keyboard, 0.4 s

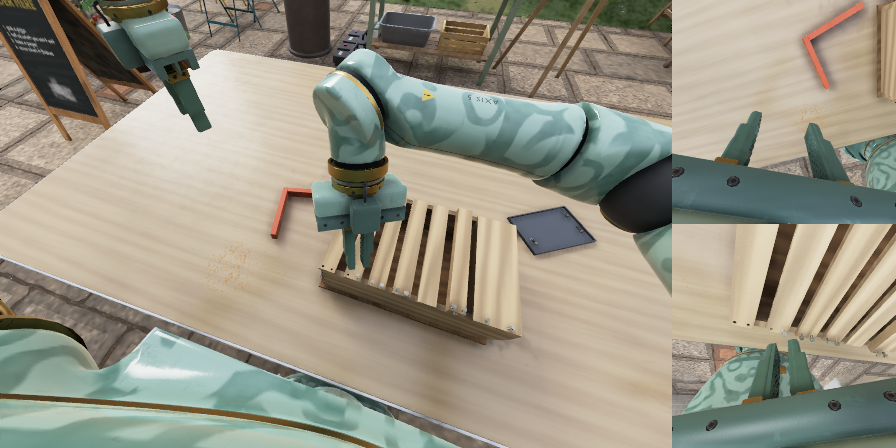R 33 333 155, 5 92 -40, 98 2 17, 11. L -215 216 339, 0 100 -1, 67 -1 -74, 49. Base. Head 18 57. Camera 461, 0 84 55, 100 0 0

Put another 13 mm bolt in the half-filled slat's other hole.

R> r16 s1
